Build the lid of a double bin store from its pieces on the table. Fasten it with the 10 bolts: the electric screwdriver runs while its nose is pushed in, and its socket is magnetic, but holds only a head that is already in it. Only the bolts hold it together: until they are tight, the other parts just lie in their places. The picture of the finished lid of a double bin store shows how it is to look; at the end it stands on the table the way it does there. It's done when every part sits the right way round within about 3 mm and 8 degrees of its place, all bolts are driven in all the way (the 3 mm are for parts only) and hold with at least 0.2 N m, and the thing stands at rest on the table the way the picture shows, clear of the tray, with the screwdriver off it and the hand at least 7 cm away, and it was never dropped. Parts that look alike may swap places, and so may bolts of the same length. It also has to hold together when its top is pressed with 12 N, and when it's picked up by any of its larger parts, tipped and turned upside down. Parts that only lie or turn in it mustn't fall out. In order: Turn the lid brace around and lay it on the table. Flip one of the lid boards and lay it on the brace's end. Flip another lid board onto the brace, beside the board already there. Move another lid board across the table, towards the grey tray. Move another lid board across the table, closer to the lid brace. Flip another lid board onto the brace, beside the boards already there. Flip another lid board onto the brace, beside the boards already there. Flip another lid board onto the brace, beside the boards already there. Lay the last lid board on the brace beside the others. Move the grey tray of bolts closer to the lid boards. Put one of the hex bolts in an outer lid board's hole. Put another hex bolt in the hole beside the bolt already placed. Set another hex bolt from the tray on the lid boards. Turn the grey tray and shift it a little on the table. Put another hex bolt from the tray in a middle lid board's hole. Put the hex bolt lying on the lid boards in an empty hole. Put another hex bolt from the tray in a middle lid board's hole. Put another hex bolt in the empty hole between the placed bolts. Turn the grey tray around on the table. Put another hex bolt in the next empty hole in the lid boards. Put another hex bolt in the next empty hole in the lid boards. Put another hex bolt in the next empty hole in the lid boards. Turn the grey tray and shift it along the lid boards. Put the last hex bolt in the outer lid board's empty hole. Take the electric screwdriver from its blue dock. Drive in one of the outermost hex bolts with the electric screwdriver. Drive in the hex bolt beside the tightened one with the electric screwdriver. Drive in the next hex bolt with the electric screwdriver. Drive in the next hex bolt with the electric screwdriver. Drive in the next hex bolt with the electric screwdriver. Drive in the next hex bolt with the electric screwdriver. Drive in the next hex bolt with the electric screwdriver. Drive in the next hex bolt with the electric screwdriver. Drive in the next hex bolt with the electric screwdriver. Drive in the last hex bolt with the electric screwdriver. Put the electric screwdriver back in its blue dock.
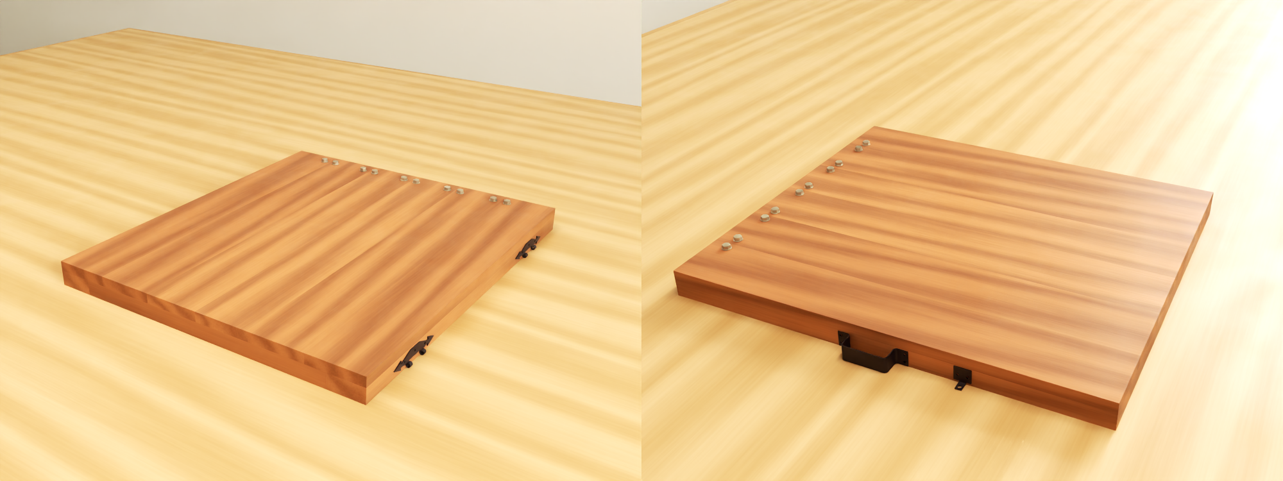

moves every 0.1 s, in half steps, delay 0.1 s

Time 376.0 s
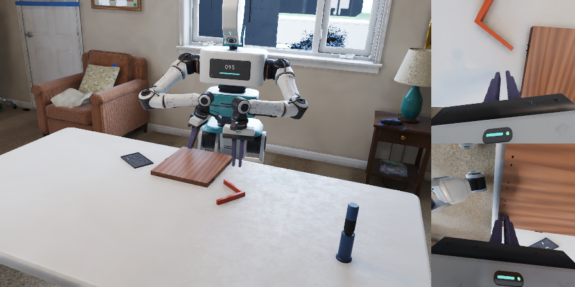C522 R475682693471595512462500408006e424628709 L530676629500600500402500518016e594620666

R498506500500500500500
hold
hold
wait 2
Re493486495
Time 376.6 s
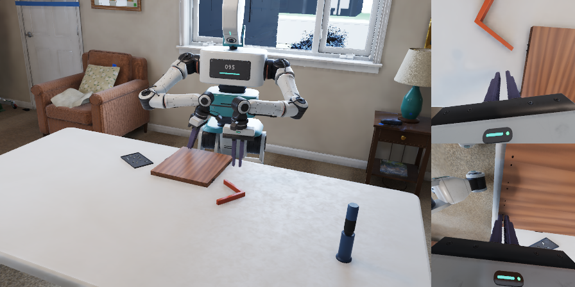C522 R475682693471595512462500408006e424628708 L530676629500600500402500518016e594620666

hold
R498502500
R498498500e494486499
R498496500497500493500e479478506
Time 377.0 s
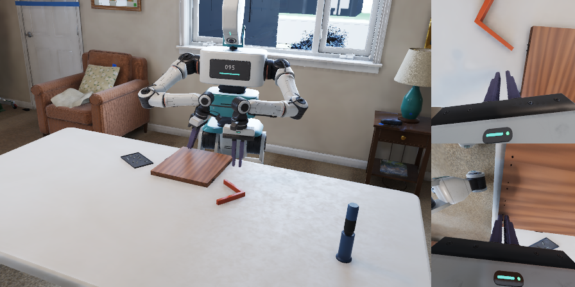C522 R475682693471595512462500408006e423624707 L530676629500600500402500518016e594620666

R498494500493500483500e463476517
R498498502489500474500e440466538
R498500502487502464500
R501498504484502460500
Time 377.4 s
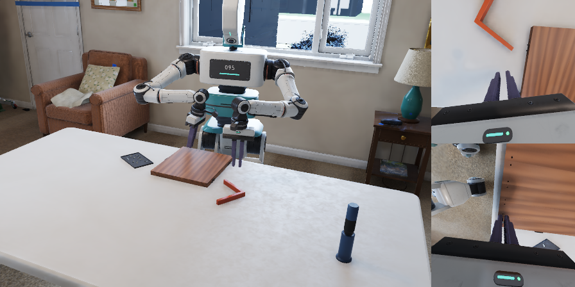C522 R474682693482598507462499408006e415620712 L530676629500600501402500518016e594620666

R501498504484500462500
R498498500488500470500
R498498500492500479500
R500498500494500489500
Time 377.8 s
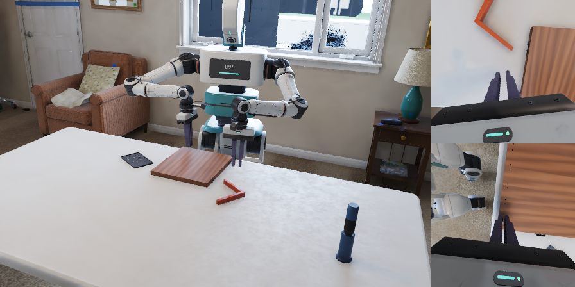C522 R474681694511599495461500408006e399616733 L530676629500600500402500518016e594619666

hold
hold
hold
hold
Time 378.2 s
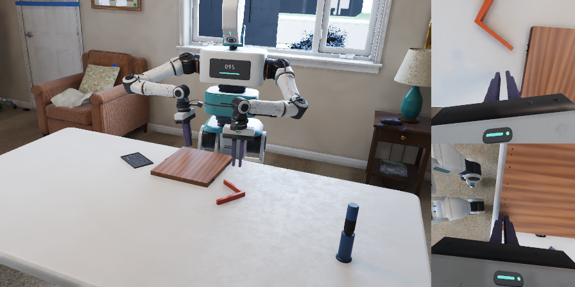C522 R474681694514599493461499408006e399616734 L530676629500600500402500518016e594619666

hold
R500502500
R500504500
R500506500
R500506500502500500500
R500506500
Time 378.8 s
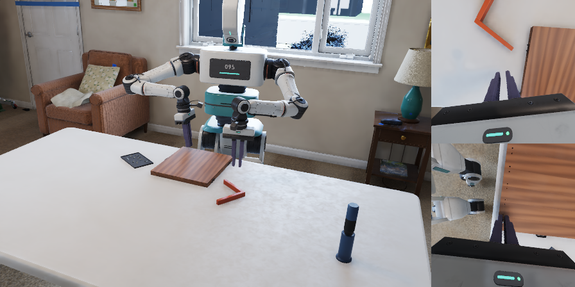C522 R474682694514599493461499408006e399616734 L530676629500600500402500518016e594619666

R500506500
R498508500
hold
R496506503
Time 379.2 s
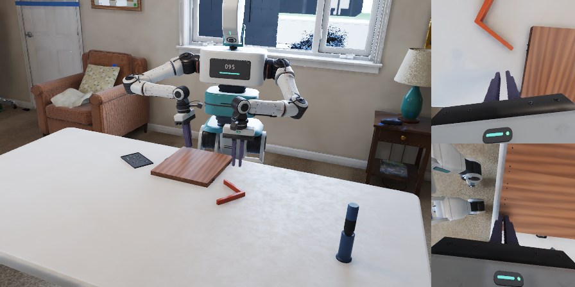C522 R474682694514599494461500408006e399616734 L530676629500600500402500518016e594619666

R494506503
R494506503501500504500
R494508503504500509500
R494508503507500515500
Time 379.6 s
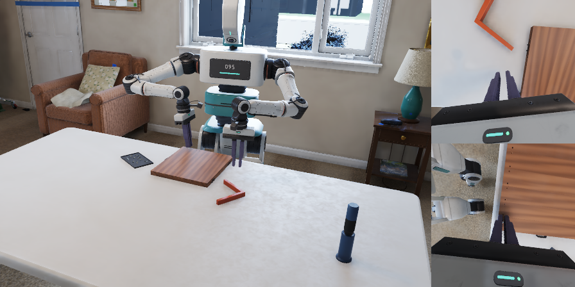C522 R474682694512599494461499408006e399617733 L530676629500600500402500518016e594619666

R496508503510500522500
R496508501514500528500
R498508500514500528500
R498508500512500528500
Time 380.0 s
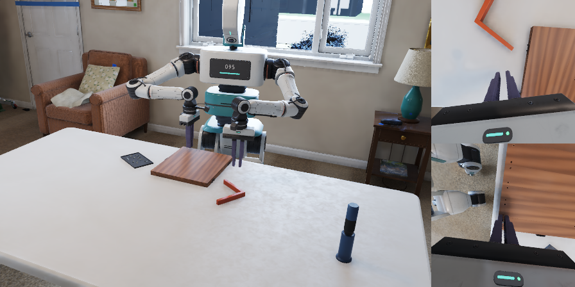C522 R475682694497600502462500408006e406619723 L530676629500600500402500518016e594619666

R498506500509500527500
R498504500511500524500
R500502500510500522500
R500502500505500517500
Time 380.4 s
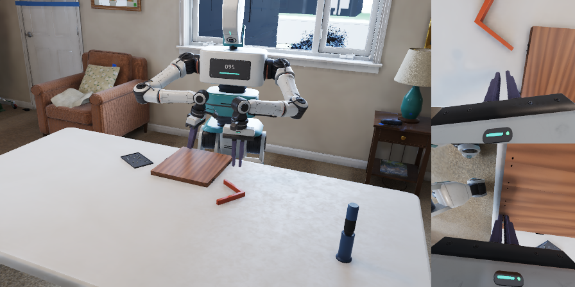C522 R475683693476596511462500408006e419621708 L530676629500600500402500518016e594619666

R498504500502500510500
R498504500
R498504502
R498506502
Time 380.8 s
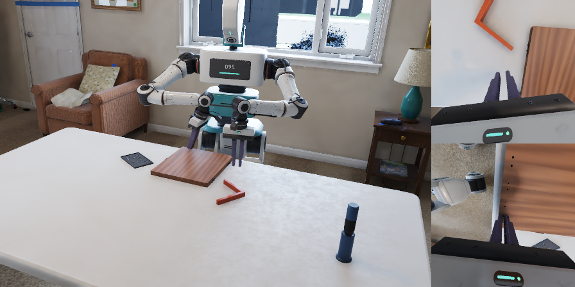C522 R475683693472595511462500408006e422621706 L530676629500600500402500518016e594619666

hold
R498502500
hold
Re506528509
hold
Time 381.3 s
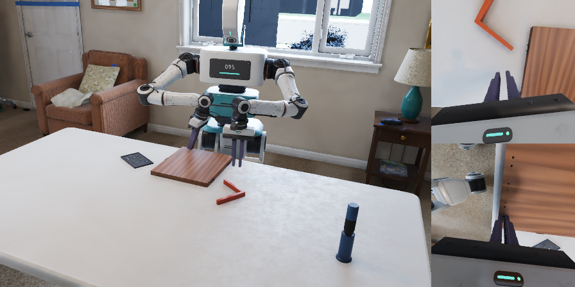C522 R475684693472595511462500408006e422621706 L530676629500600500402500518016e594619666

R498500500500500502500
hold
hold
hold
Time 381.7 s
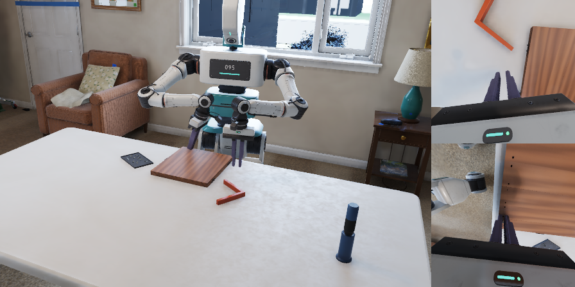C522 R475684693471595511462500408006e423625707 L530676629500600500402500518016e594620665

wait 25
R498500500500500500514
R498500500500500500505
hold
hold
hold
hold
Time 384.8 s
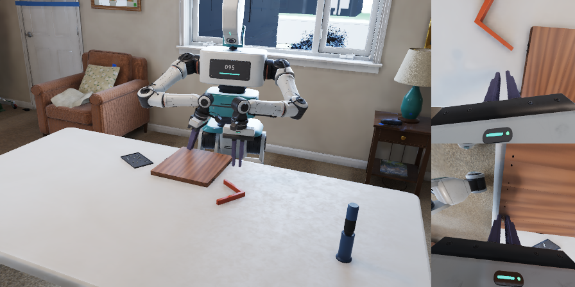C522 R475684693472595512461500408011e422625708 L530676629500600500402500518016e594620665

hold
hold
R500496500
R502488500e501486494
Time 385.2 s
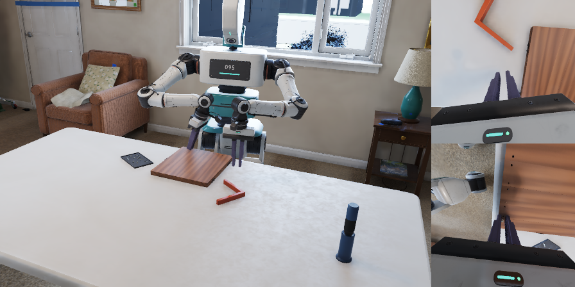C522 R475684693471595512462500408011e422625708 L530676629500600500402500518016e594620665

R500478500498502500500e496472489
R496468499496506501500e489462488
R487472494490514500503e479454496
R476484490480524500500e467450507
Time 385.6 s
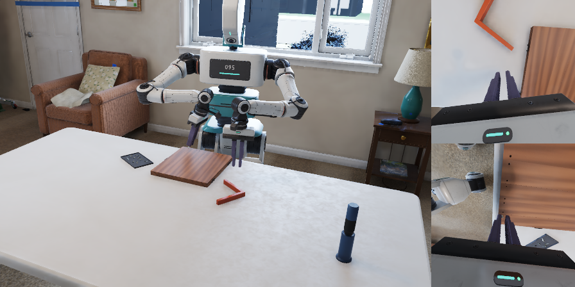C522 R474678693472596509457495410011e420617706 L530676629500600500402500518016e594620666

R465496488470536502500e460448516
R461504487464544501500e459450522
R458508486461546499500
R456508484462544501500
